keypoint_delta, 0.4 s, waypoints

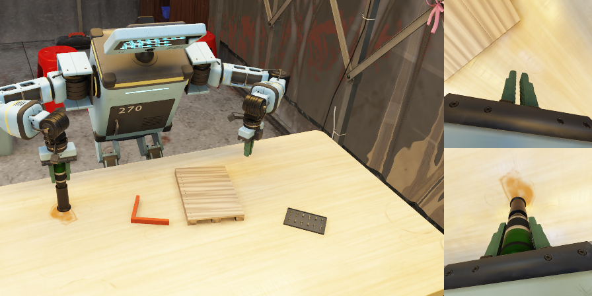R -462 1017 1336, 0 100 0, -91 0 -42, 38. L 190 1027 1594, 0 100 -1, 57 1 82, 9. Base. Camera 1150, 5 54 84, 100 -9 0

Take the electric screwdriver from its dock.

R500497499465500483533500515 L504500497500500505498500496 B500500500
